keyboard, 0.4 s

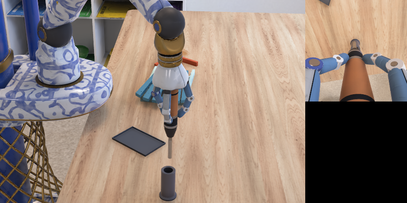R 48 661 1136, 4 100 4, 72 0 -70, 29, tips 0 -23 145, 17 11 145, -21 11 145. Base. Camera 903, 0 48 88, 100 0 0

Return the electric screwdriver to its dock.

> a7 s34 x15 index -1 0 -1
